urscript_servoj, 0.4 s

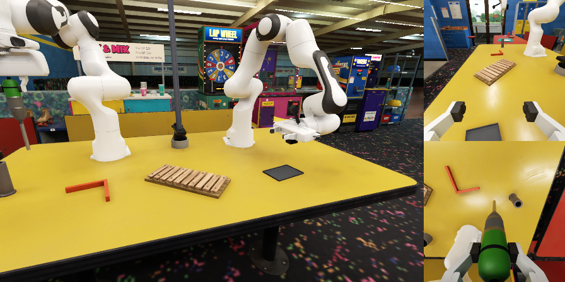R joints 16 -47 -41 146 -29 76 -6, 362 -550 357, -1 1 -100, 1 -100 -1, 36. L joints -20 20 -6 139 65 95 19, 450 339 172, 0 -99 -11, -100 0 0, 80. Camera 1155 -175 401, -91 29 -30, 30 95 1
servoj([0.2792, -0.8198, -0.7074, 2.5553, -0.5037, 1.3200, -0.1128]) # right
rq_move(141) # right
servoj([-0.3486, 0.3430, -0.1029, 2.4225, 1.1279, 1.6549, 0.3265]) # left
rq_move(0) # left

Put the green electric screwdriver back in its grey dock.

servoj([0.2547, -0.7792, -0.8832, 2.4516, -0.5976, 1.3192, -0.2839]) # right
rq_move(255) # right
